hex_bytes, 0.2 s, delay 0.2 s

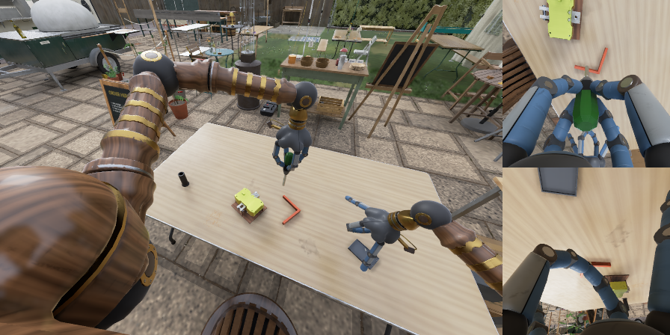R 432 706 309, -27 93 25, -96 -28 0, 0, tips 0 -8 162, 138 0 164, 0 7 163, -140 0 163. L 155 504 514, -1 100 -1, -11 1 99, 25, tips 0 22 178, 22 0 179, 0 -23 178, -22 0 178. Base. Head 23 46. Camera 1637, 0 72 70, 100 0 0

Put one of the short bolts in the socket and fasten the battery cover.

7D78A786168976BAA3FFF80080E7FB800800800800800800800800800800800800800800800F2C800800800800800800800800800800800800800800800800800
